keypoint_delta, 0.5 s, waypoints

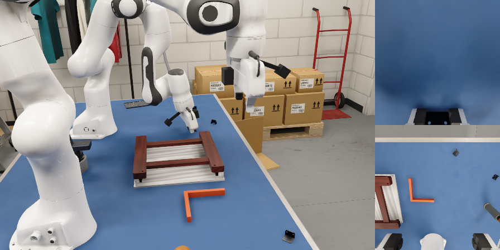R 129 254 767, 0 100 0, 12 0 -99, 80. L -6 603 1424, 20 98 6, -29 0 96, 25. Camera 618, -1 38 93, 100 3 0

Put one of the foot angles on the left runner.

R494508518499493503496505531 L501480496503501489497500496
